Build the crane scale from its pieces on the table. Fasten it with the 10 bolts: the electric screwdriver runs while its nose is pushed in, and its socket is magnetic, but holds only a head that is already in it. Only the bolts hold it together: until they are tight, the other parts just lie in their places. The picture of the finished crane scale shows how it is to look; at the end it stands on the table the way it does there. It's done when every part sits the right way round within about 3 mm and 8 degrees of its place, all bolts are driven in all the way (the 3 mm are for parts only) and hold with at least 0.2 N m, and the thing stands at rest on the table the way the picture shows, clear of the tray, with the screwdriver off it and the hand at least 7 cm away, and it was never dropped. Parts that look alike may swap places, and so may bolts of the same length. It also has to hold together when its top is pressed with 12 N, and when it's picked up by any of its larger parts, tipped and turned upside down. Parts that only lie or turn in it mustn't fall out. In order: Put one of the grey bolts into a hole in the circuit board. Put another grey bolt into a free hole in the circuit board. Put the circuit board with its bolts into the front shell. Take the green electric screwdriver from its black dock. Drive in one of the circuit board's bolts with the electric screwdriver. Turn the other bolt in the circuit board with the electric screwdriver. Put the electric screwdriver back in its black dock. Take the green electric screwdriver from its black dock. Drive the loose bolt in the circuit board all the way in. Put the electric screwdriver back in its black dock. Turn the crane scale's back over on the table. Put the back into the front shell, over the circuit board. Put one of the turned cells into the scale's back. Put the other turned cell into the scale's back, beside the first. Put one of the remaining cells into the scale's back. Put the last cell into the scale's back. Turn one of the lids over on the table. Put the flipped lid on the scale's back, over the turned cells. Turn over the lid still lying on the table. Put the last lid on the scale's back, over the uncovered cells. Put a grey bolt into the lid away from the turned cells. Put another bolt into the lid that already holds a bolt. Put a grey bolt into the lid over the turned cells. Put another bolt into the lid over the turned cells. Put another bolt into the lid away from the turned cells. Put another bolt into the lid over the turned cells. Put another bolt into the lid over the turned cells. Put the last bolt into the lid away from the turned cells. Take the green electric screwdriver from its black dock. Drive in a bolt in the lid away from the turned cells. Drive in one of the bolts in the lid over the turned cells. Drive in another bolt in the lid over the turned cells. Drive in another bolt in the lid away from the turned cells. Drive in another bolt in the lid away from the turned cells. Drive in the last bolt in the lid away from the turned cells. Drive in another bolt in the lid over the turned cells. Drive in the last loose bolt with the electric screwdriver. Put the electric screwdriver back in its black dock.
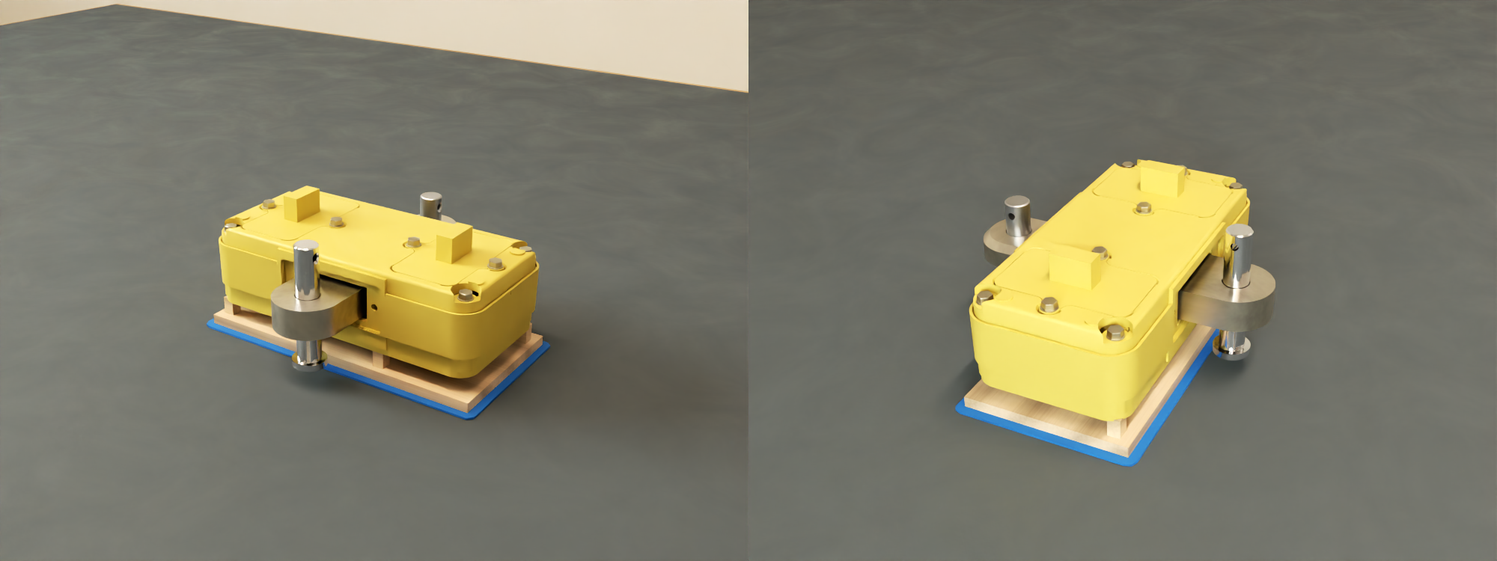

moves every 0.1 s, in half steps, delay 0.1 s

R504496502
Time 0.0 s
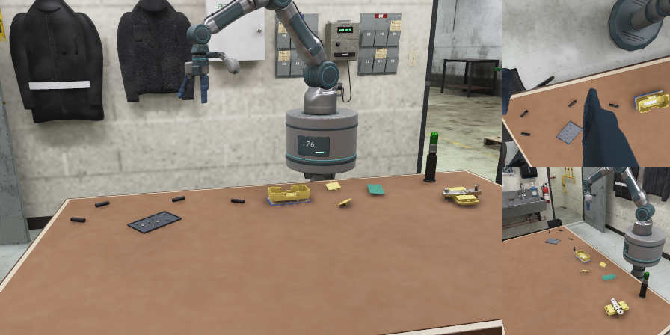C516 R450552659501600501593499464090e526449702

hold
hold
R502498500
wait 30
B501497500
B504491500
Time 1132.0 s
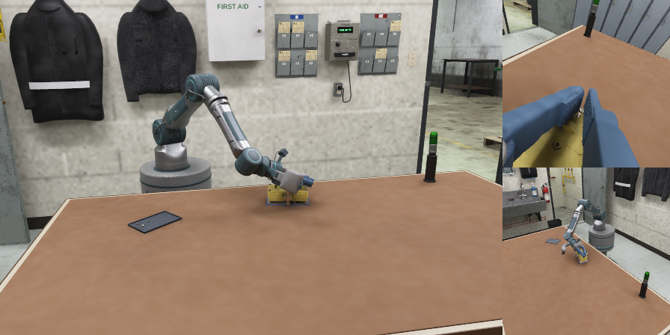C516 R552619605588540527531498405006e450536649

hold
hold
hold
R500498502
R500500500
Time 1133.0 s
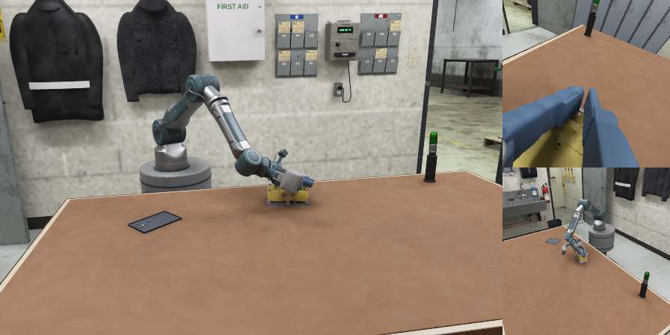C516 R552620605588540527531498405006e450536649

hold
hold
R498498502500502500514
R498496502500502500507
hold
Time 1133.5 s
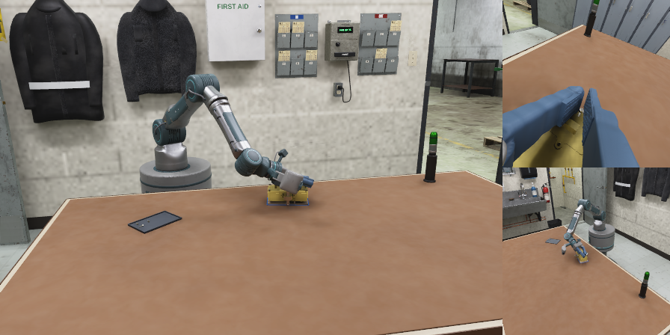C516 R552620605588540527530498405006e450536649

hold
hold
hold
hold
hold
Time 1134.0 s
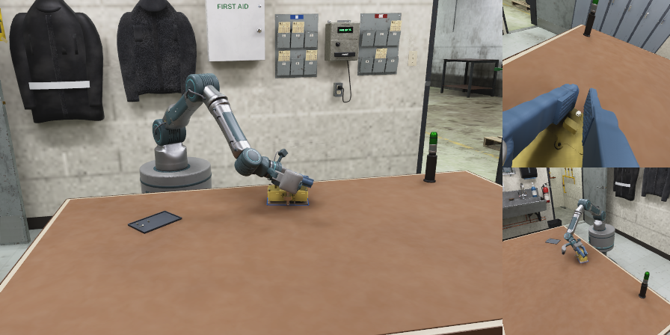C516 R552620605588540527530498405013e450536650

hold
R498494502
R500490502
R502480500
R502474500
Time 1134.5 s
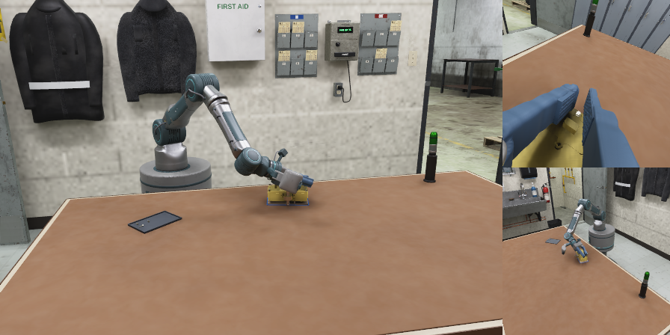C516 R552619605588540527530498405013e450535650

R500472502
R500478504
hold
R498496502
hold
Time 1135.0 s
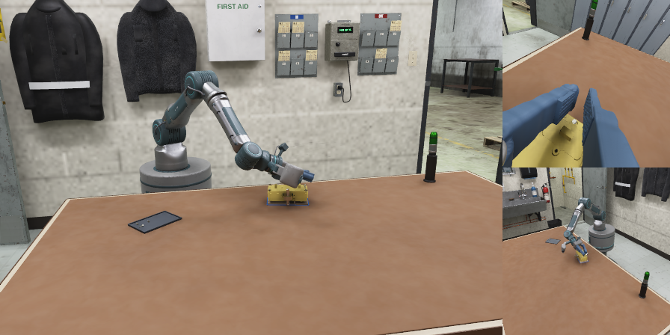C516 R552615605588540526530498405013e449533651

hold
hold
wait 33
R498492502498498500500
R492486502494496500500
R476480499484492499500
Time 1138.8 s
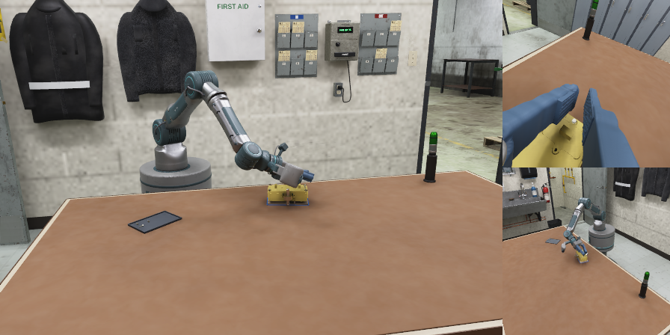C516 R552614605588540527531497405013e449533651

R454480494470484500504
R431482484454474502500
R413490478442466503500
R401498475436462503500
R397504477436458505500
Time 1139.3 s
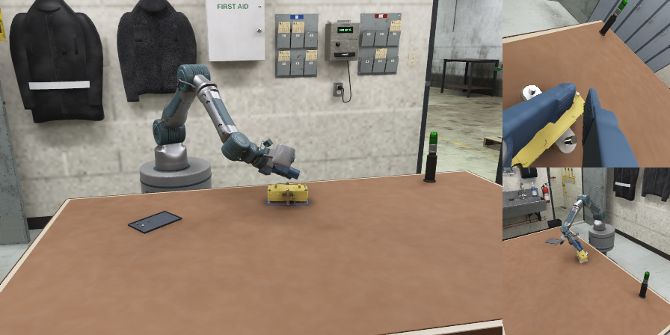C516 R536611601582551528549464421017e442527652

R397504477438456507500
R399504475438454507500
R397502475440452507500
R393500475442450507500
R393500477445446509500
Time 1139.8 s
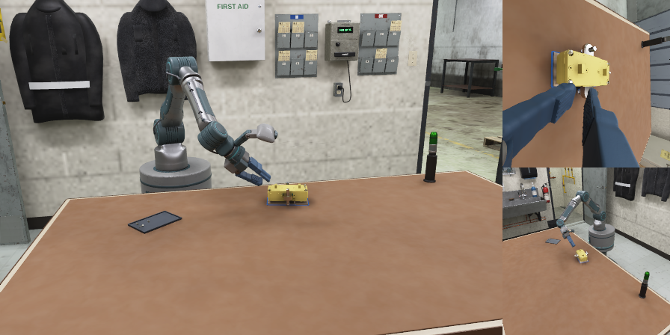C516 R509612594568569524573436476017e431520653

R395500477447444509500
R395502477449444511500
R393504475451442512500
R393502475455440514500
R395500473457440514500
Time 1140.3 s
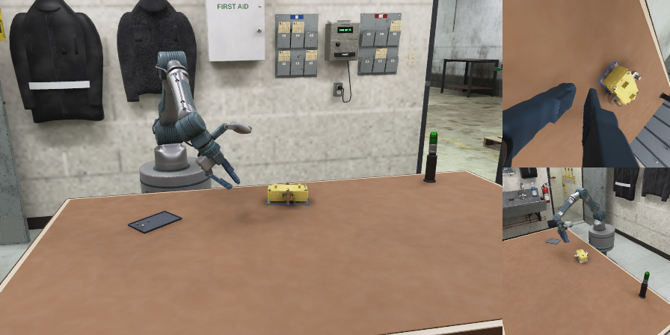C516 R484613588553582520573443538017e422515655

R397498473461438516500
R397500475463436516500
R395500475467436518500
R395500475469434518500
R397498475471432521500
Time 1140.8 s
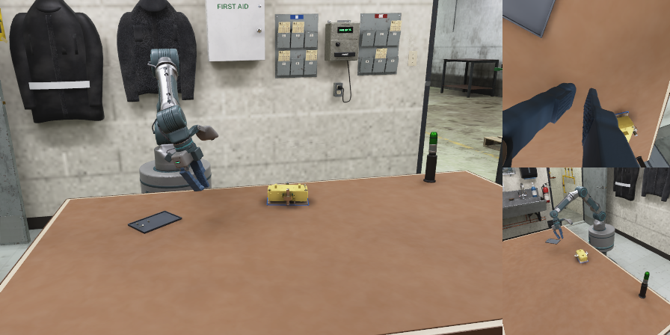C516 R454614580531594512537476590017e415512656

R395498475475432521500
R395496475479432523500
R395498475483432523500
R407504477485438523500
R419516480487448519500
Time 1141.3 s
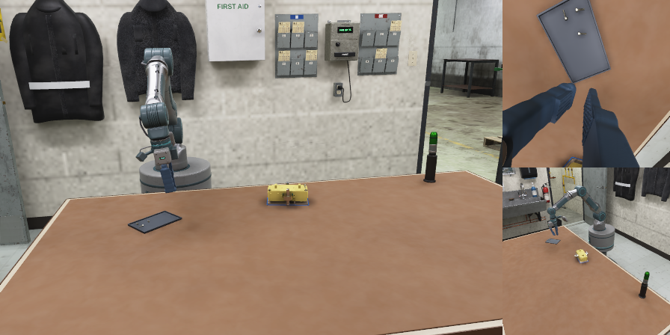C516 R427614573509599505478497598017e410512656

R443530487491464516500
R466544494495480510500
R486542499498490506500
R496532502
R500516502
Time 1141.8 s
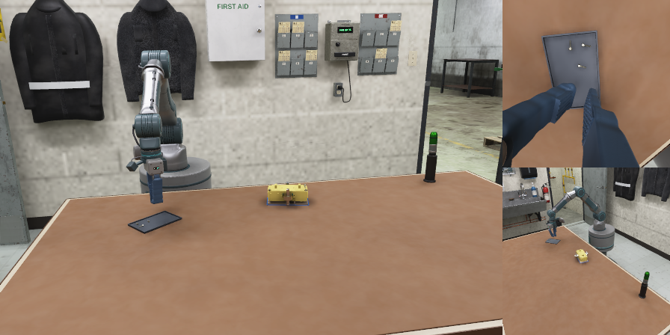C516 R417624570500600501456499590017e408514653

hold
hold
R500498502
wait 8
R498498502
R494504500506502502500
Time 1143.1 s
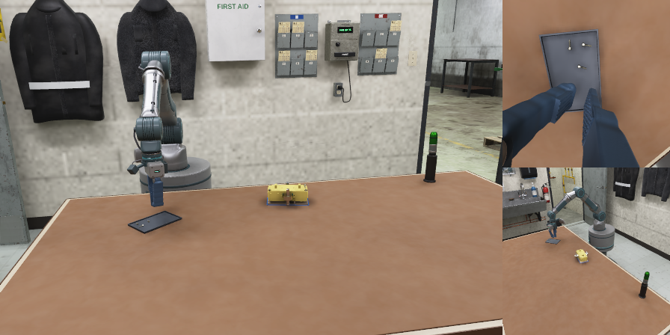C516 R417625570499600501456499590017e408514652

R486512493516502507500
R477522483525502511500
R471528480529502514500
R475530487525502513500
R482526493518500509500
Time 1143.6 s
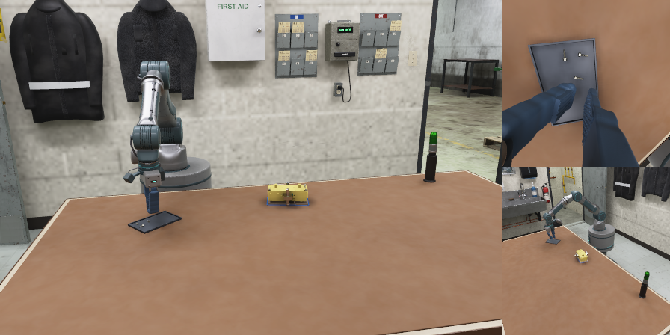C516 R413630566492598517458482589017e409525642

R492516500
R498510500502500502500
R500502502
hold
hold
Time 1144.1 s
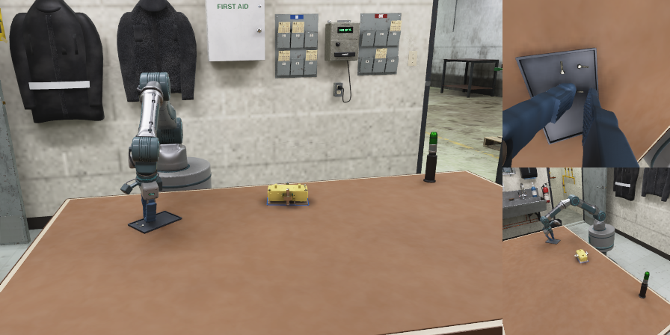C516 R411634565488596525459472587017e409533636

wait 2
R500500502
R500504502
R500506500
R502506502
R502504502
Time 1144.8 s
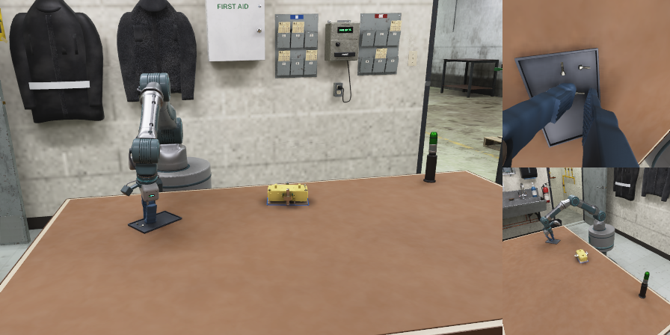C516 R411636565488596525459472587017e409534635

R500502502
R498502500
R500502500
R500496502
hold
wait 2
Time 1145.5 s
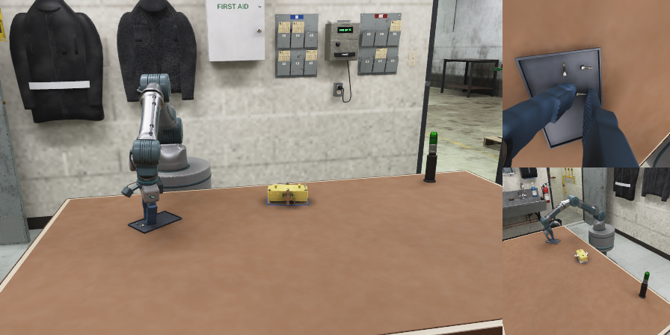C516 R411637565488596525459472587017e410534635

hold
hold
R500498502500500500497
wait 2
R498498502504500500500
R498498502508500502500
R498500502510500505500
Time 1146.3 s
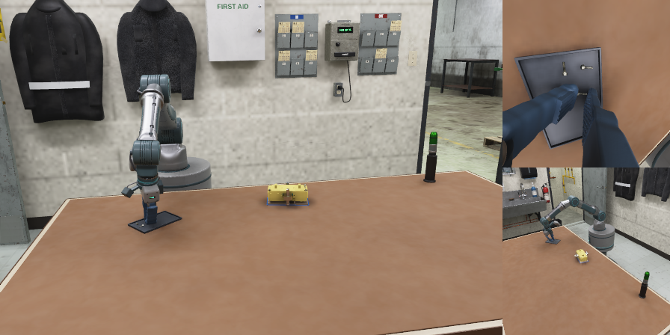C516 R411637565488596527459470586014e410535634

R500500504512500505500
R500500504508500504500
hold
hold
hold
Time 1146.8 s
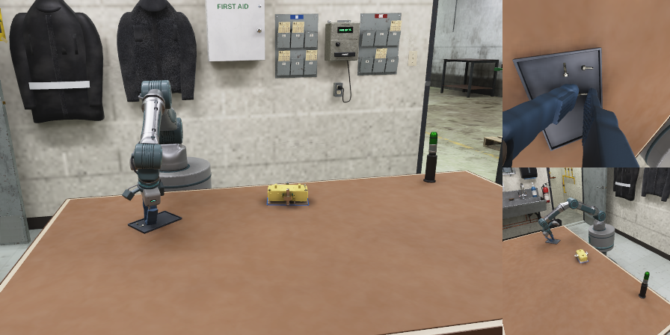C516 R411637565484593533461464584013e411540631

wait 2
R498504504
R498508504
R498512504
R498516504
R498518504
R498518504502500500497
hold
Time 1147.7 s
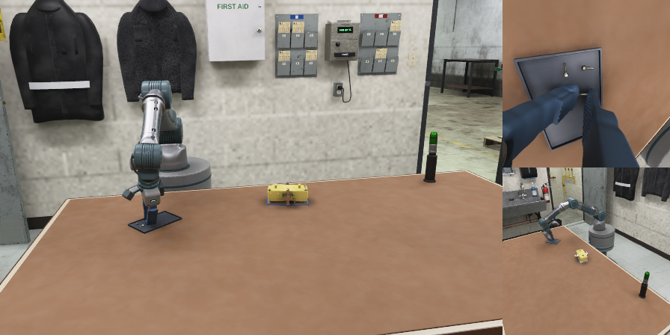C516 R411637565485593532460464585013e411540631

R498518504500500500497
hold
hold
hold
hold
hold
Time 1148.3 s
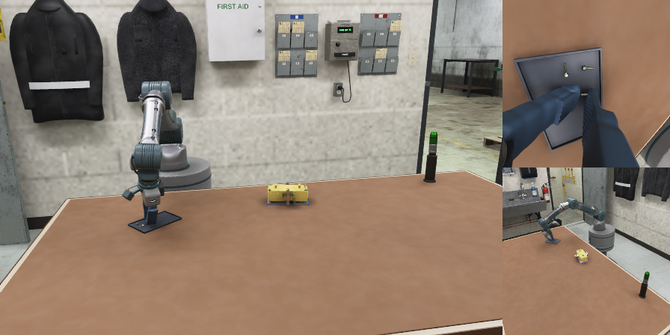C516 R411637565484593533461464584011e411541631

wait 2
R498518504498500498500
R498516504488500493500
R498516502477500489500
R498514504471500486500
R498512504471500486500
R498512504473500487500
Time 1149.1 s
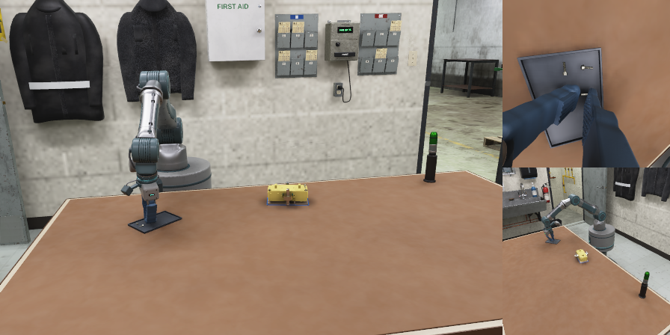C516 R411637565492598517458481589011e409532636

R498512504473500487500
R498512504473500487500
R498512504473500487500
R498512504473500487500
R498512504475500487495
